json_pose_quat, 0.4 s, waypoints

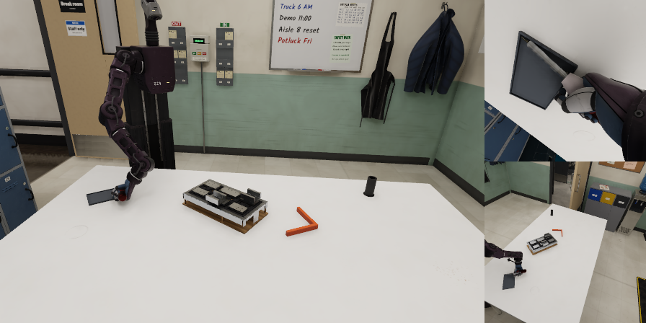R 389 -417 31, -35 -92 -16, 14 12 -98, 0, tips 30 53 87, 16 29 60, 5 28 60, -8 24 56, -18 24 54. Base. Camera 1539 -703 671, -68 61 -41, 66 75 2
{"arm": {"position": [0.389, -0.417, 0.031], "rotation": [0.089, -0.169, -0.744, 0.640], "gripper": 0.000, "thumb": [0.030, 0.053, 0.087], "index": [0.016, 0.029, 0.060], "middle": [0.005, 0.028, 0.060], "ring": [-0.008, 0.024, 0.056], "little": [-0.018, 0.024, 0.054]}, "base": [0.000, 0.000, 0.000]}

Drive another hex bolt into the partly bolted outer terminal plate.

{"arm": {"position": [0.387, -0.416, 0.033], "rotation": [0.090, -0.175, -0.718, 0.668], "thumb": [0.029, 0.055, 0.085], "index": [0.018, 0.039, 0.046], "middle": [0.005, 0.038, 0.050], "ring": [-0.009, 0.036, 0.045], "little": [-0.019, 0.034, 0.038]}}
